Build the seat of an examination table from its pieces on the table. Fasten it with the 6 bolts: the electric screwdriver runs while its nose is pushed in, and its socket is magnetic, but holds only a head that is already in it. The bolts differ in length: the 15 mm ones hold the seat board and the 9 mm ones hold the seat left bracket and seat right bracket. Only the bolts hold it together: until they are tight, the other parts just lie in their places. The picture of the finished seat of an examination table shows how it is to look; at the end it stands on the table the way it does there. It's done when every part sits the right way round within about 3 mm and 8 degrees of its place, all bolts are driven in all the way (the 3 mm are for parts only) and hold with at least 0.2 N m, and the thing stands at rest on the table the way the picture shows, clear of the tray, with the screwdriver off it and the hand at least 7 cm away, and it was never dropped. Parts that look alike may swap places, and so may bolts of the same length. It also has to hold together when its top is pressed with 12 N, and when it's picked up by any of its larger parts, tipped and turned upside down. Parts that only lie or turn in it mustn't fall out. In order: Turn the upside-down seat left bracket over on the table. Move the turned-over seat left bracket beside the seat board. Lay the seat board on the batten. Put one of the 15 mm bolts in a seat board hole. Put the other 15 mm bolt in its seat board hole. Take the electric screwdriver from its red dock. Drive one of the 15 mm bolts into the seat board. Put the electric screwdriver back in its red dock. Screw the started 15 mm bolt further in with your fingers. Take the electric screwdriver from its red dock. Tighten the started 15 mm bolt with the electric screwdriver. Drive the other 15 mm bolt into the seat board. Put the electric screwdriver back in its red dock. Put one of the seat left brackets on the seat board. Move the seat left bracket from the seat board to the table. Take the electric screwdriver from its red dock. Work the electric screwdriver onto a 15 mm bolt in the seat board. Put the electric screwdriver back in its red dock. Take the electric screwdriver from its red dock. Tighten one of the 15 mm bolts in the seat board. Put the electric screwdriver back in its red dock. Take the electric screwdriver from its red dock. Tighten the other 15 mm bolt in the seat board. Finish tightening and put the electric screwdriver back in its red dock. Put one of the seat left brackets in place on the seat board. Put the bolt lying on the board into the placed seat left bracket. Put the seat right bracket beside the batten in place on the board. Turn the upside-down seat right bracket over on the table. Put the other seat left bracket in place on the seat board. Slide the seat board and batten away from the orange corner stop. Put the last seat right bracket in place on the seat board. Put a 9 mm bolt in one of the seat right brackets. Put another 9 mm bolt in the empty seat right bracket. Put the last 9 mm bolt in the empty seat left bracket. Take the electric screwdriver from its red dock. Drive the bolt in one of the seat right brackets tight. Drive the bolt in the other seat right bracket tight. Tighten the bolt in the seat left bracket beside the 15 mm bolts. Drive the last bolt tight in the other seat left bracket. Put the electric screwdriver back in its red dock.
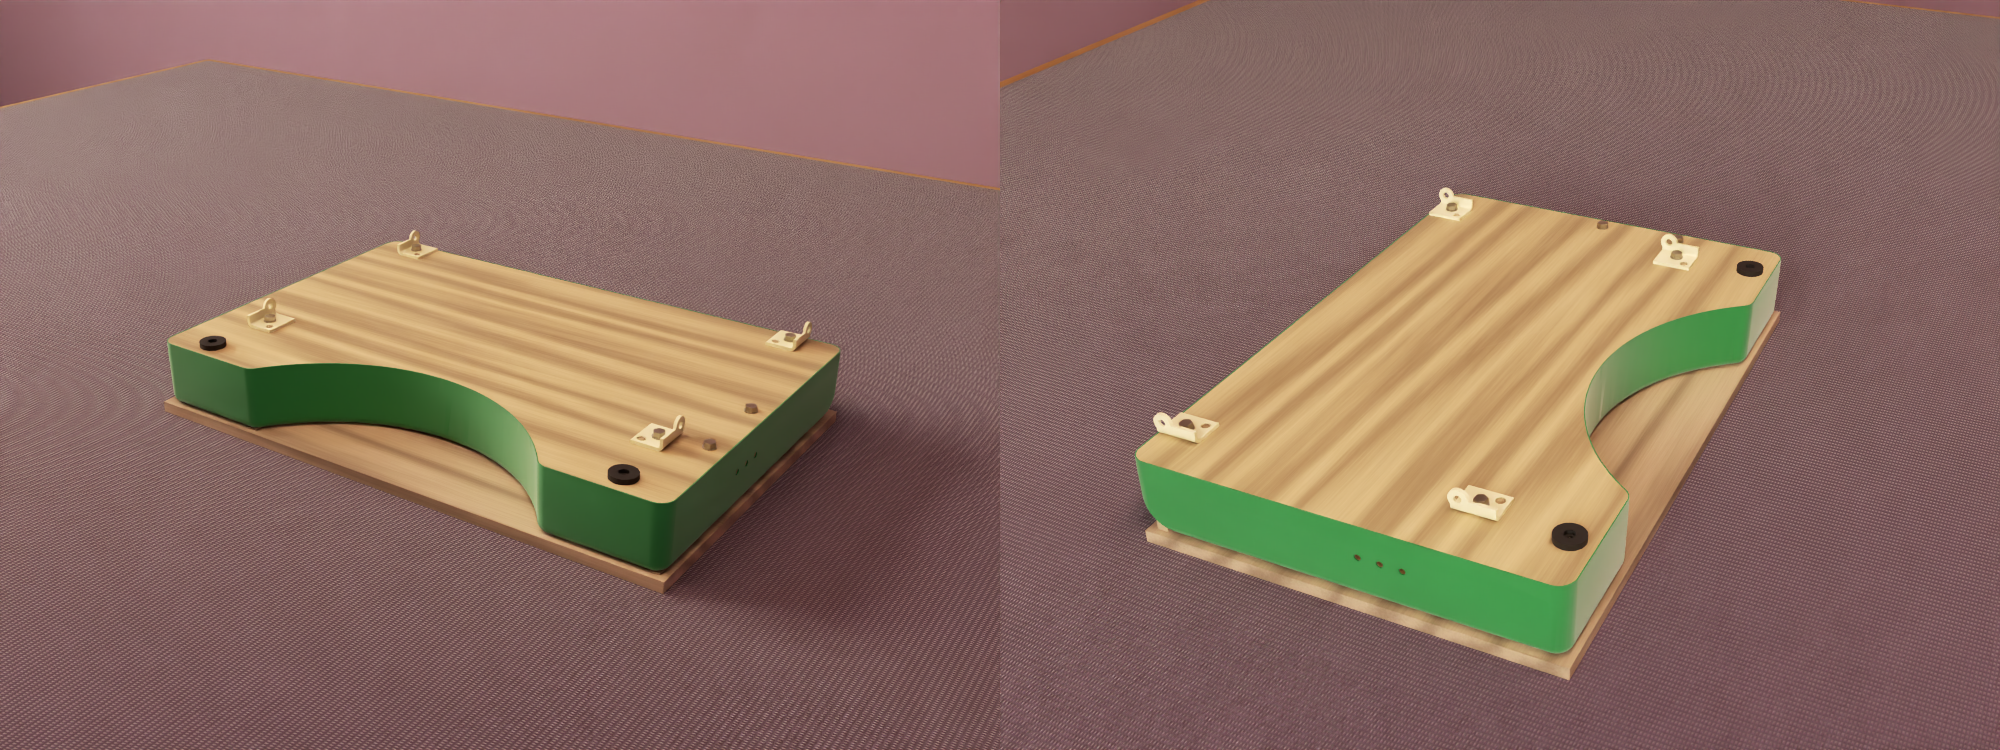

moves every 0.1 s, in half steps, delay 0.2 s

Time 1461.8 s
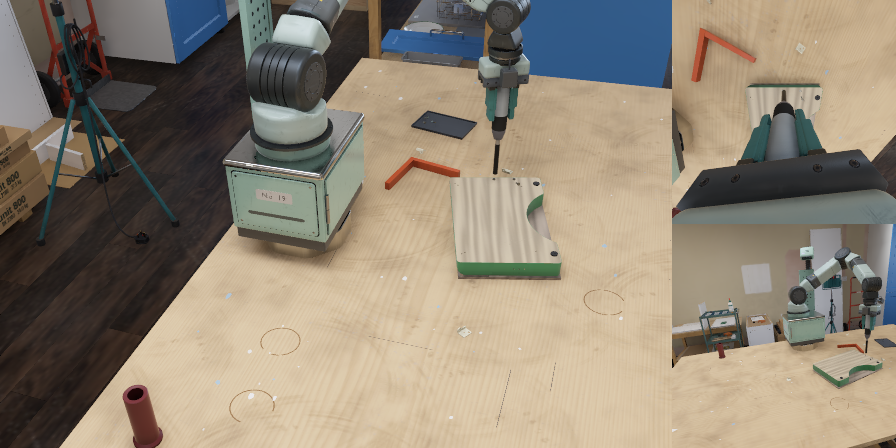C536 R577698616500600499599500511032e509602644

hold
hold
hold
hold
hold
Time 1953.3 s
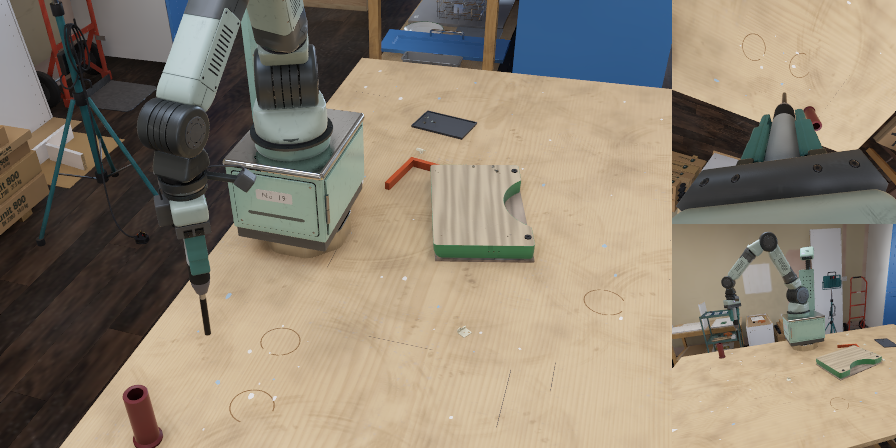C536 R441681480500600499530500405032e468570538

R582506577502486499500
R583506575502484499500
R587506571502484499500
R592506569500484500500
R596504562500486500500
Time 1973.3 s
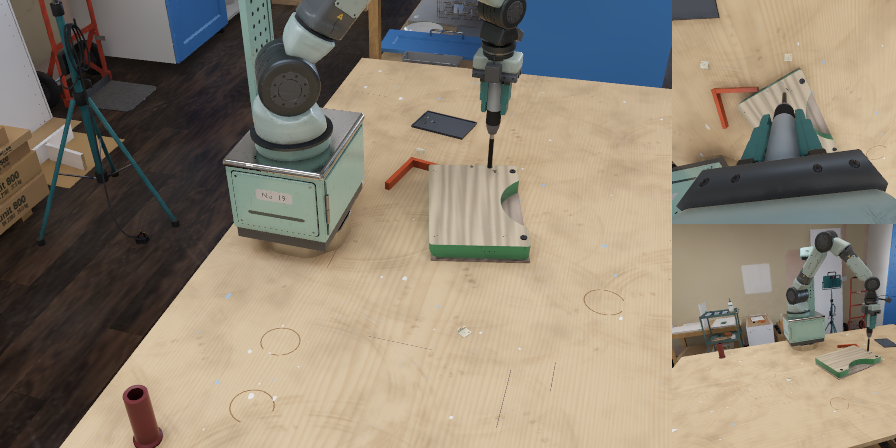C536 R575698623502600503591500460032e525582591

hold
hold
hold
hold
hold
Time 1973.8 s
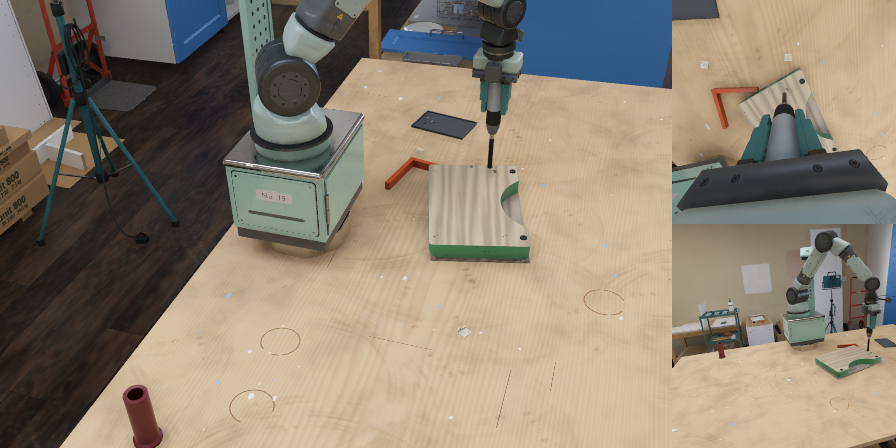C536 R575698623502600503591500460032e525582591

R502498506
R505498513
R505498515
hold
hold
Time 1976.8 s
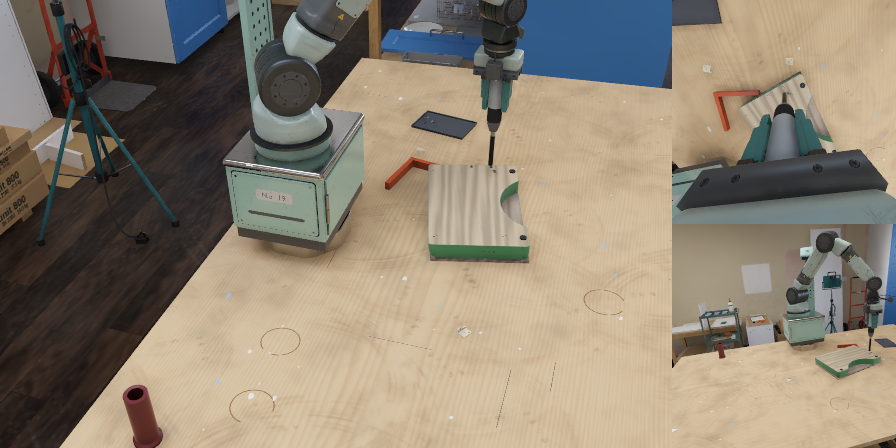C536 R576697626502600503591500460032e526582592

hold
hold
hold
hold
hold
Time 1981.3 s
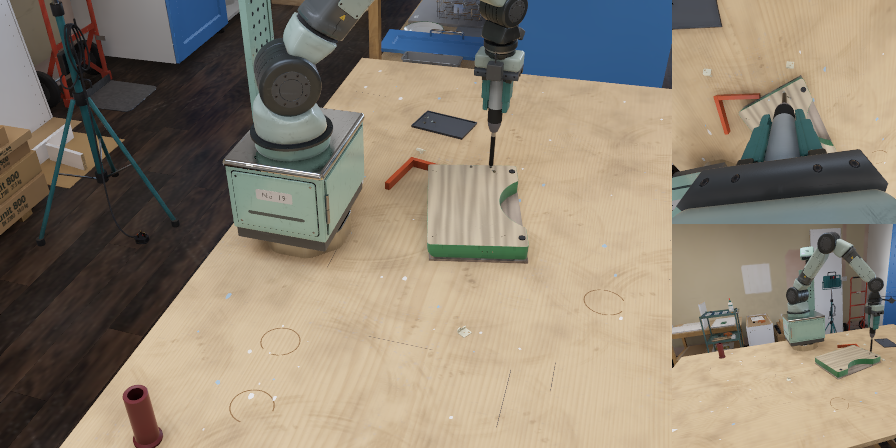C536 R577699628502600503591500460032e527584594

R501502502
R500502500
R500502500
R500502500
R500504500
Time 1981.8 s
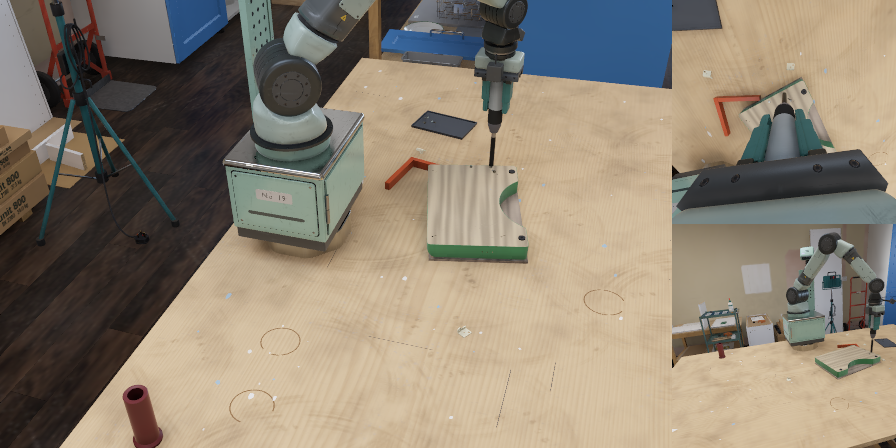C536 R577700629502600503591500460032e528585594

hold
R500498500
hold
hold
hold
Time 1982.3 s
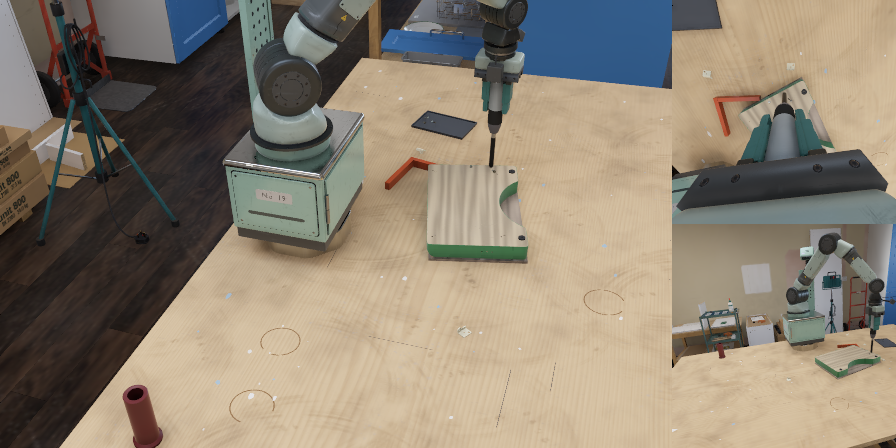C536 R577700629502600503591500460032e528585595

hold
hold
hold
hold
hold
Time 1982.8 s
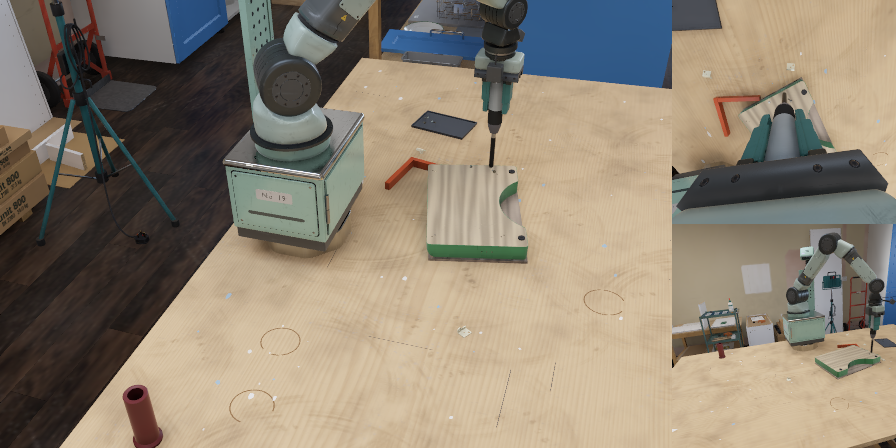C536 R577700629502600503591500460032e528585595

hold
R499500498
R500504500
hold
R500504500
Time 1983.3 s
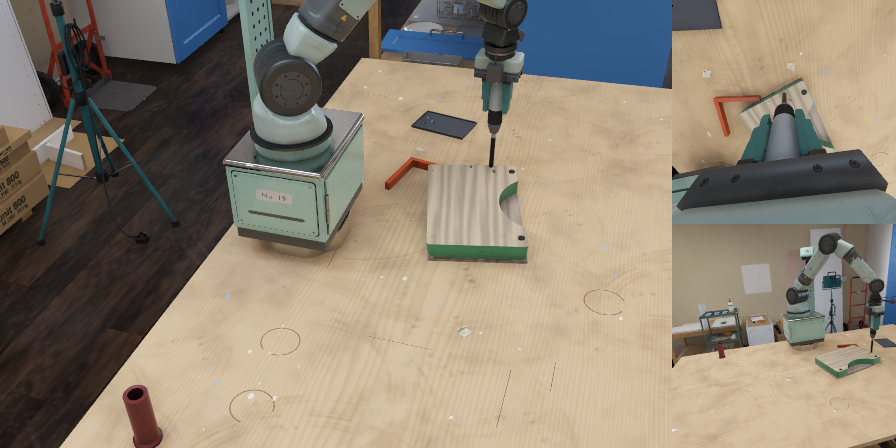C536 R577700629502600503591500460032e528585594

hold
hold
hold
hold
hold
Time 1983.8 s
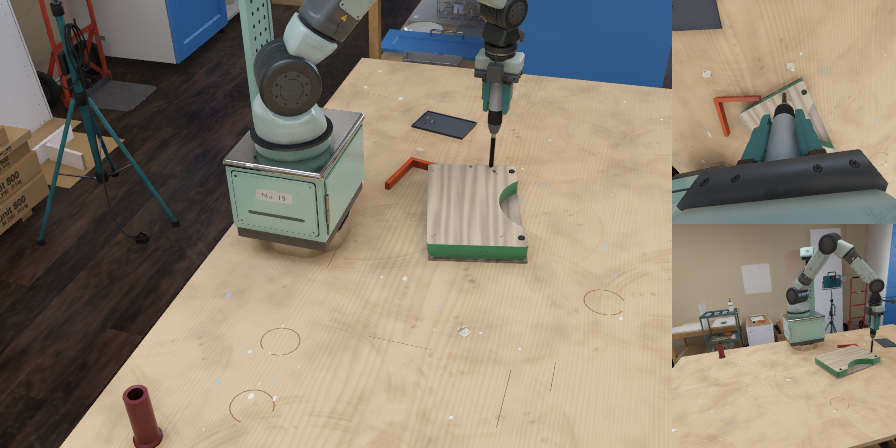C536 R577700629502600503591500460032e528585595

hold
hold
hold
hold
hold
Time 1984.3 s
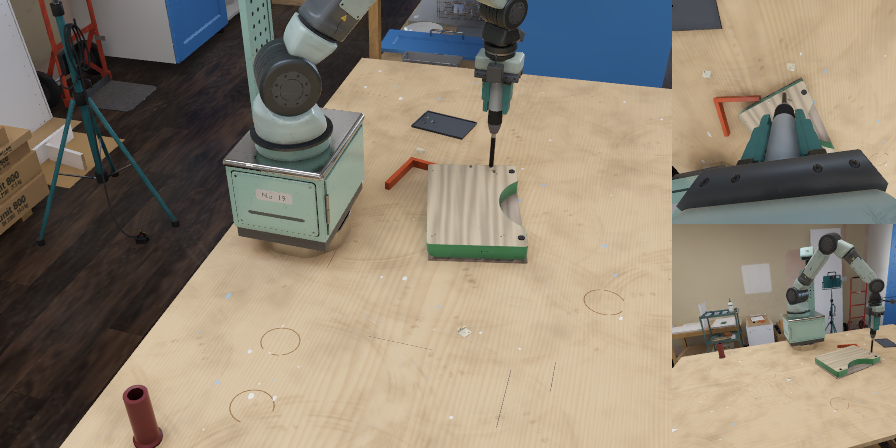C536 R577700629502600503591500460032e528585595

hold
hold
hold
hold
hold
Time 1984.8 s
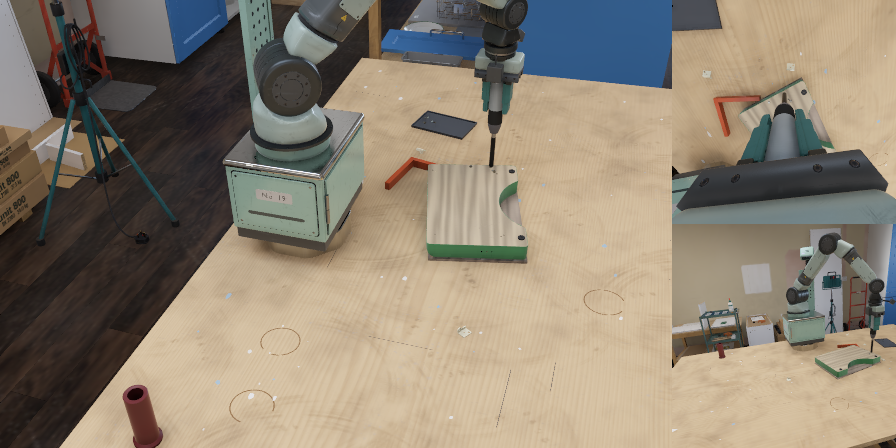C536 R577700629502600503591500460032e528585595

hold
hold
hold
hold
hold
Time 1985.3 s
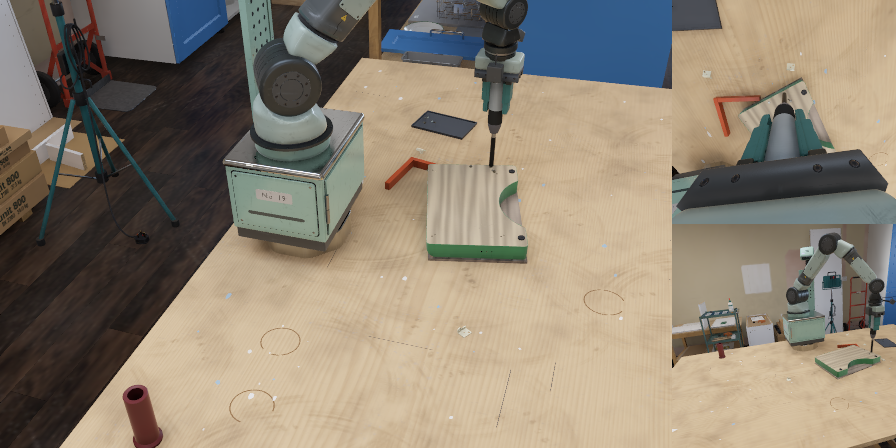C536 R577700629502600503591500460032e528585595

hold
hold
hold
hold
hold
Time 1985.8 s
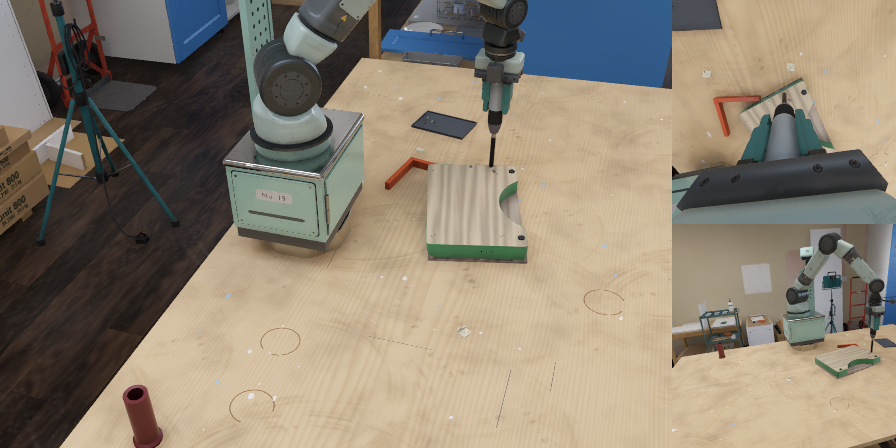C536 R577700629502600503591500460032e528585595

hold
hold
hold
hold
hold
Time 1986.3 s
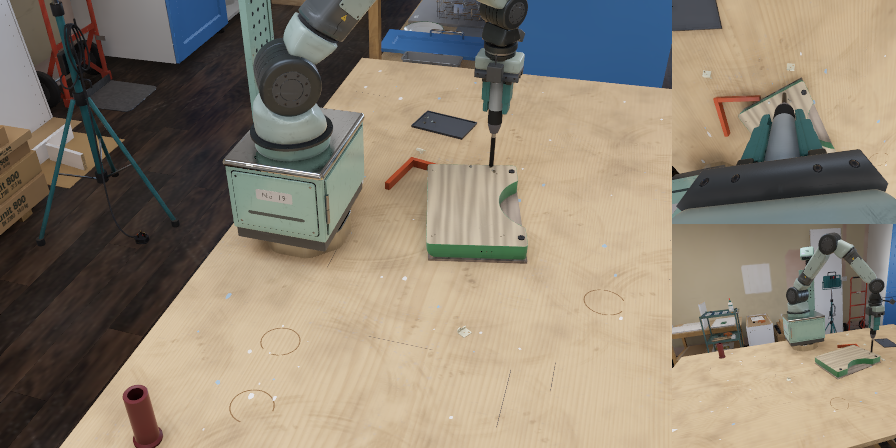C536 R577700629502600503591500460032e528585595

hold
hold
hold
hold
hold
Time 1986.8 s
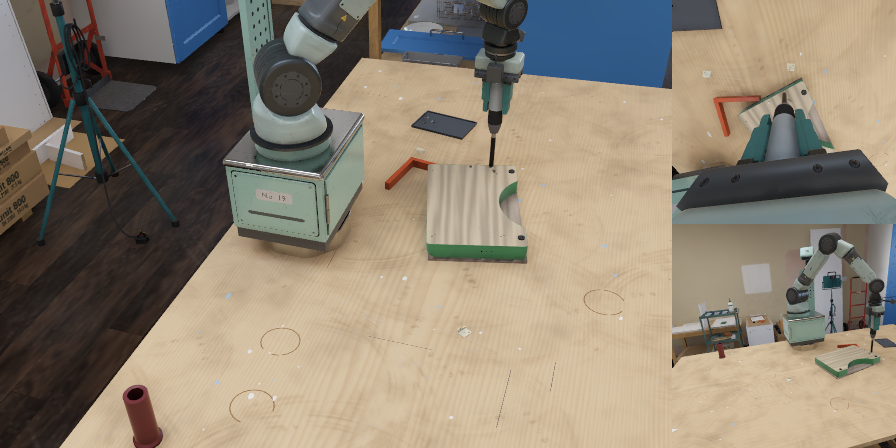C536 R577700629502600503591500460032e528585594

hold
hold
hold
hold
hold
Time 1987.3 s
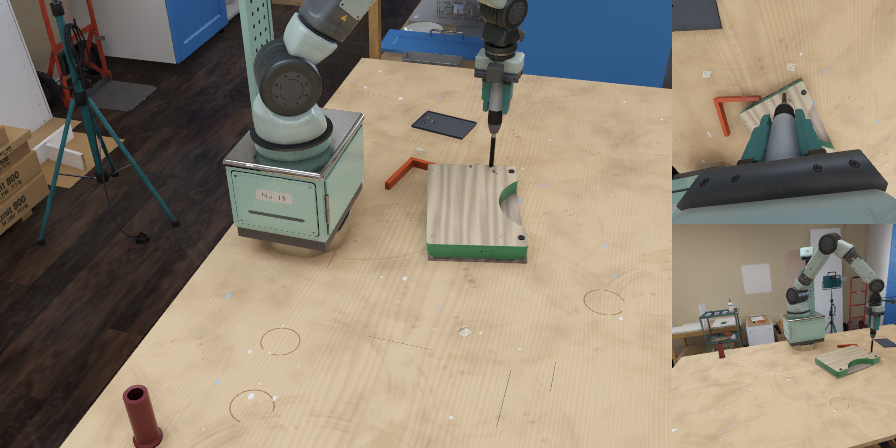C536 R577700629502600503591500460032e528585594

hold
hold
hold
hold
hold
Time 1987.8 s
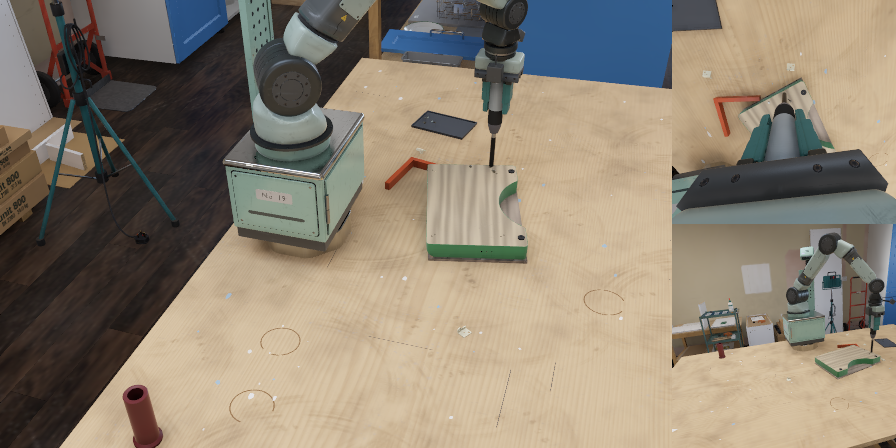C536 R577700629502600503591500460032e528585595

hold
hold
hold
hold
hold
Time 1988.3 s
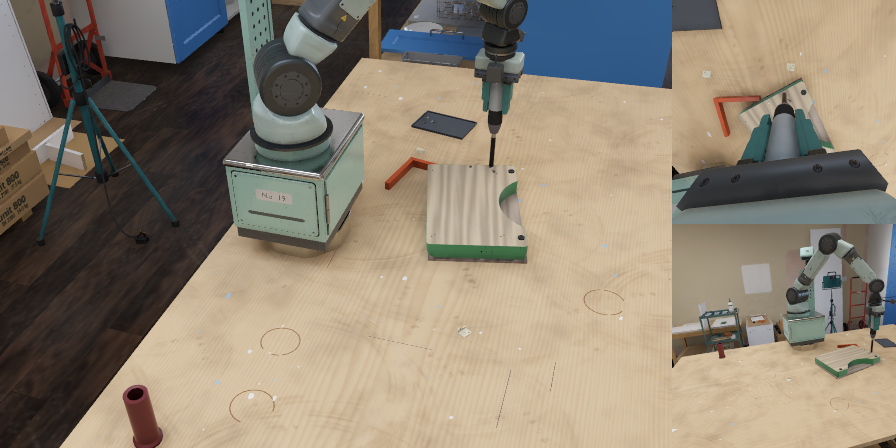C536 R577700629502600503591500460032e528585595

hold
hold
hold
hold
R499506498
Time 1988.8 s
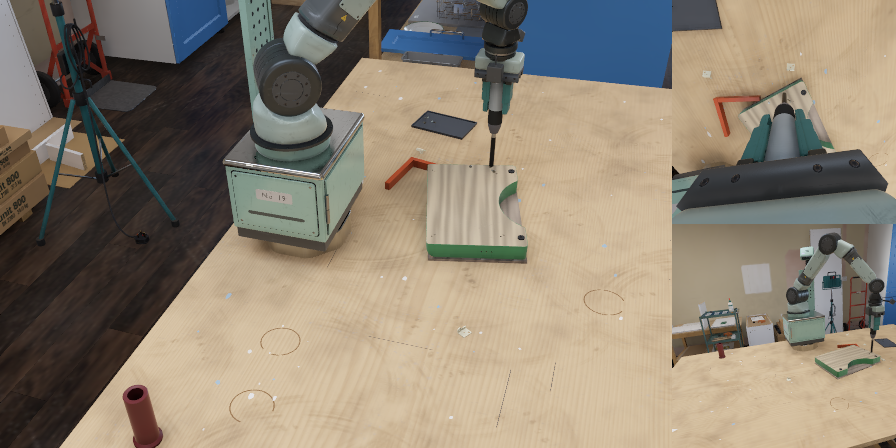C536 R577700629502600503591500460032e528585594

R499512498
R499514498
R499504498
R499498498
R500498500
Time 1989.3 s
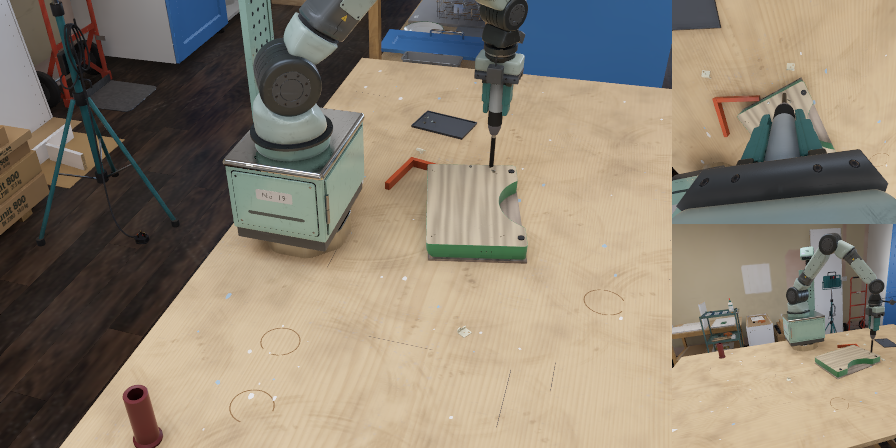C536 R577701629501600502591500460032e528585595

hold
hold
hold
hold
hold
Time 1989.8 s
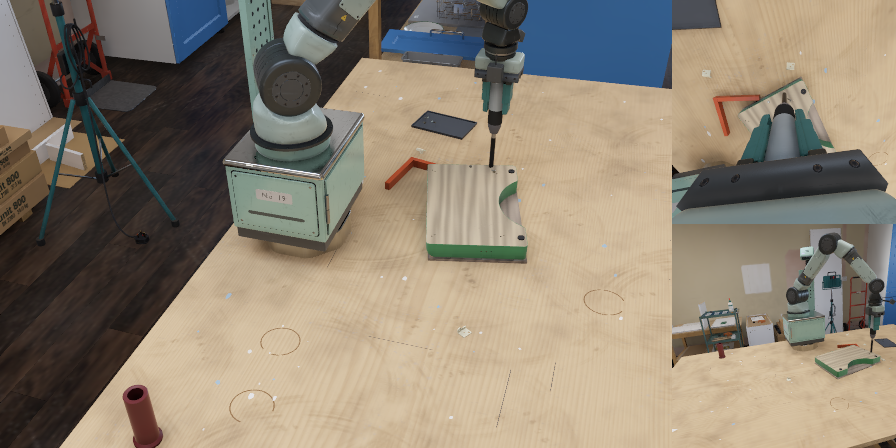C536 R577700629501600502591500460032e528585595

hold
hold
hold
hold
hold
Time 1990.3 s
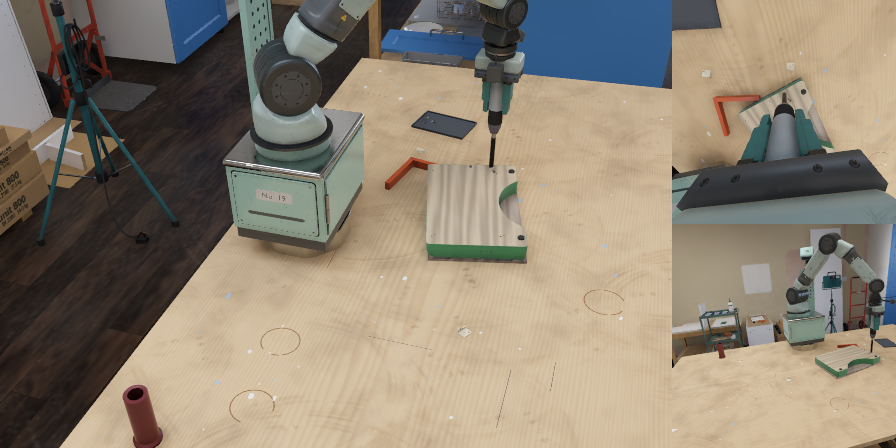C536 R577700629502600503591500460032e528585595

hold
hold
hold
hold
hold
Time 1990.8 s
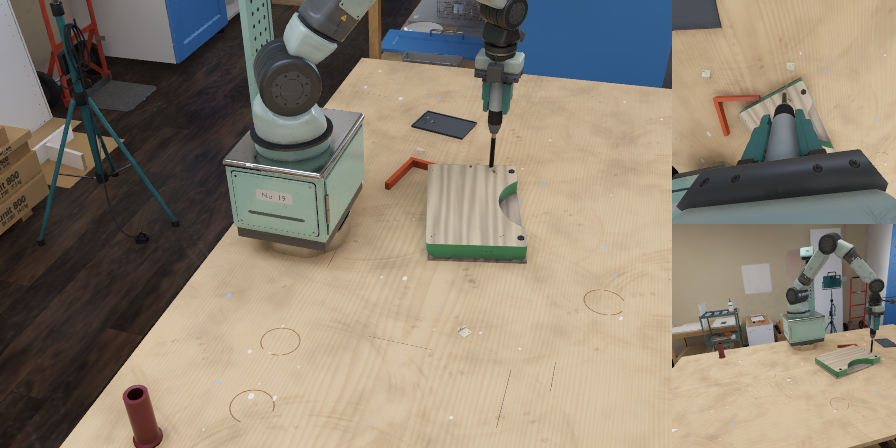C536 R577700629502600503591500460032e528585595

hold
hold
hold
hold
hold
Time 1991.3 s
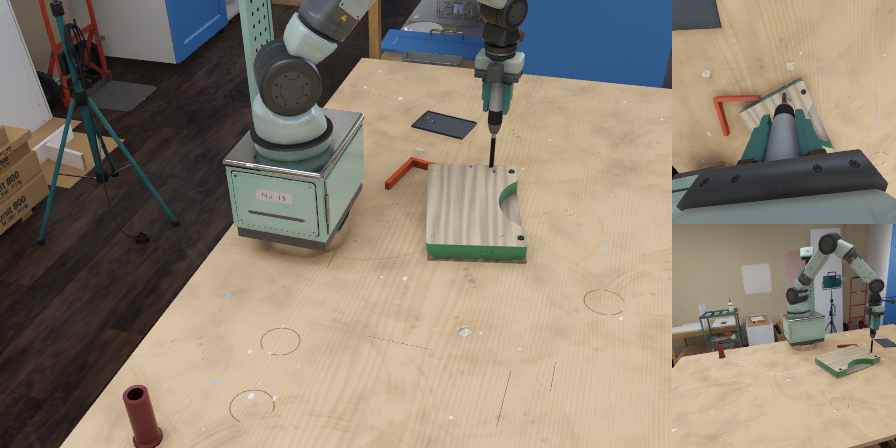C536 R577700629502600503591500460032e528585595

hold
hold
hold
hold
hold
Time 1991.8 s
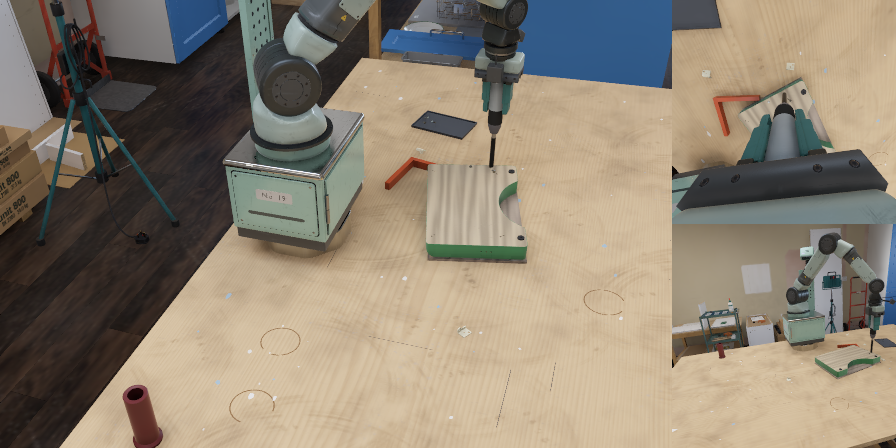C536 R577700629502600503591500460032e528585595

hold
hold
hold
hold
hold
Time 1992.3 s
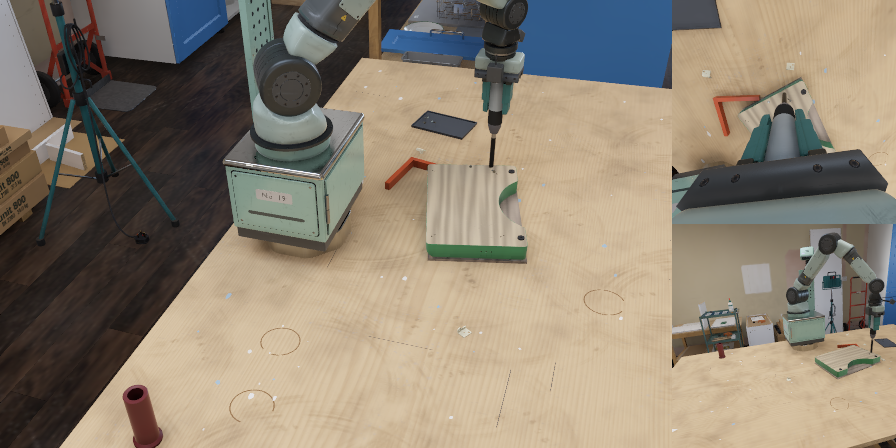C536 R577700629501600503591500460032e528585595

hold
hold
hold
hold
hold
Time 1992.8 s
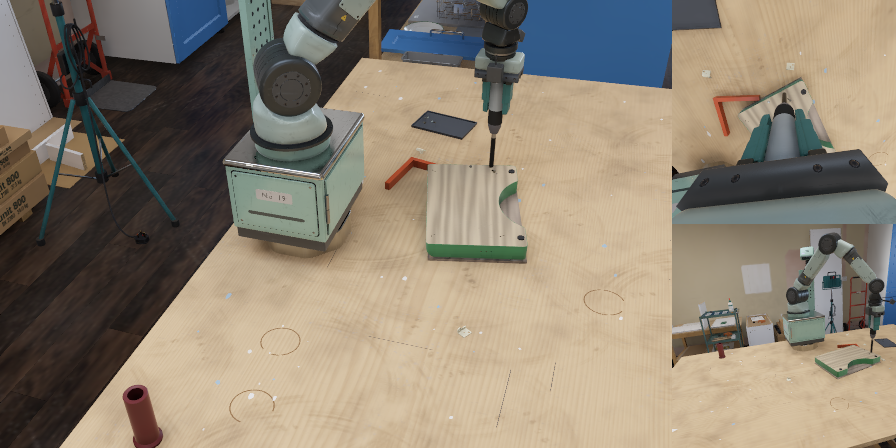C536 R577700629501600503591500460032e528585595

hold
hold
hold
hold
hold
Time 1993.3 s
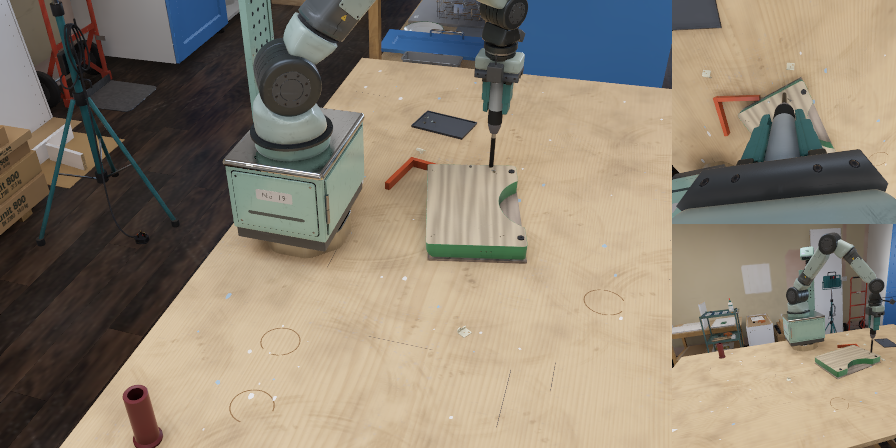C536 R577700629501600503591500460032e528585595

hold
hold
hold
hold
hold
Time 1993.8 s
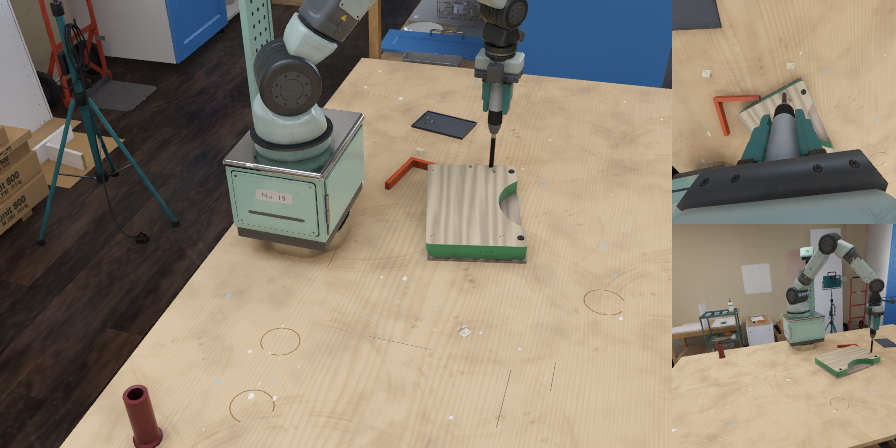C536 R577700629501600503591500460032e528585595

hold
hold
hold
hold
hold
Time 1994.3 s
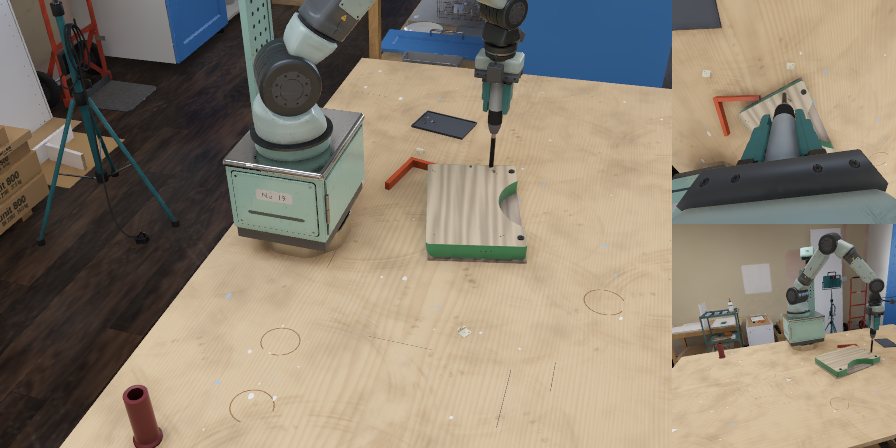C536 R577700629501600503591500460032e528585595

hold
hold
hold
hold
hold
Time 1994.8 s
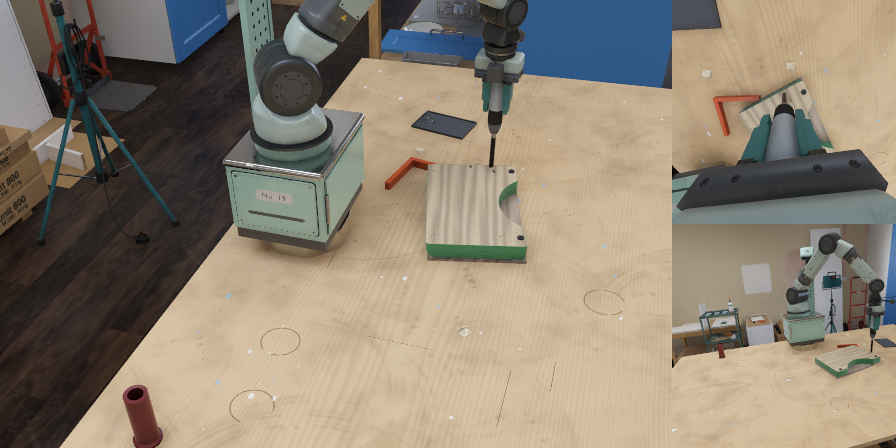C536 R577700629501600503591500460032e528585595

hold
hold
hold
hold
hold
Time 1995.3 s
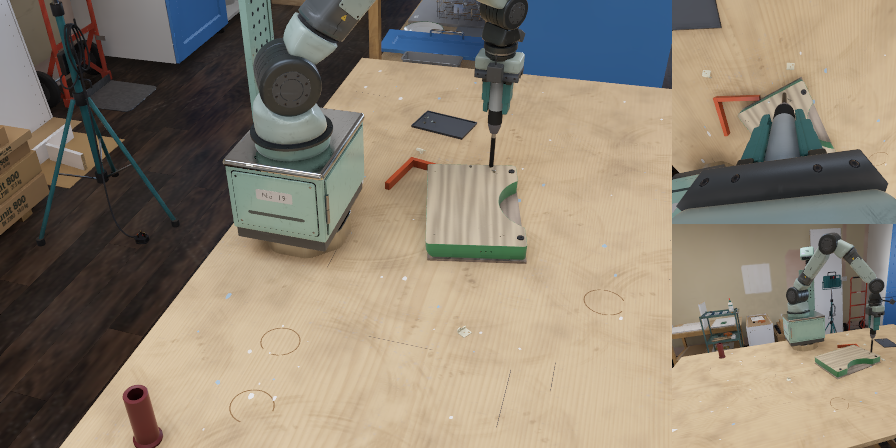C536 R577700629501600503591500460032e528585595

hold
hold
hold
hold
hold
